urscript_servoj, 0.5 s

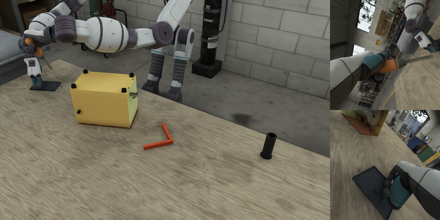R joints 49 54 -45 76 87 -47 -43, 717 -428 2, 0 1 -100, 73 68 1, 0, tips 24 46 133, 27 70 135, 9 54 93. L joints 74 2 -34 60 76 -56 -83, 922 -188 325, 55 -40 -74, 17 91 -37, 0, tips 85 -117 98, 31 -39 87, 7 -40 73. Torso joints 523. Base. Camera 1609 870 856, -71 -39 -58, -48 88 0
servoj([0.8522, 0.9471, -0.7773, 1.3332, 1.5253, -0.8235, -0.7519]) # right
rq_move(255) # right
set_thumb([0.024, 0.046, 0.133]) # right
set_index([0.027, 0.070, 0.135]) # right
set_middle([0.009, 0.054, 0.093]) # right
servoj([1.2939, 0.0276, -0.5956, 1.0484, 1.3247, -0.9735, -1.4513]) # left
rq_move(255) # left
set_thumb([0.085, -0.117, 0.098]) # left
set_index([0.031, -0.039, 0.087]) # left
set_middle([0.007, -0.040, 0.073]) # left
set_torso([0.523])
set_base([0.000, 0.000, 0.0000])

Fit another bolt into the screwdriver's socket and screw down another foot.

servoj([0.8500, 0.9468, -0.7793, 1.3327, 1.5193, -0.8229, -0.7492]) # right
set_thumb([0.025, 0.052, 0.132]) # right
set_index([0.029, 0.064, 0.134]) # right
set_middle([0.009, 0.054, 0.092]) # right
servoj([1.2970, 0.0278, -0.5968, 1.0486, 1.3237, -0.9778, -1.4431]) # left
set_thumb([0.084, -0.118, 0.099]) # left
set_index([0.032, -0.040, 0.081]) # left
set_middle([0.007, -0.046, 0.069]) # left
set_base([0.000, 0.000, -0.0001])
